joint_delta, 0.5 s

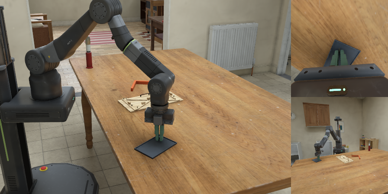R joints 26 62 65 0 53 -101, 586 -332 780, 1 0 -100, 97 -26 1, 6. Torso joints 432. Base. Camera 490 -1420 1420, 3 92 -39, 100 -3 0

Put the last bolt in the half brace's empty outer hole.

R482456524555519638494 B500500500
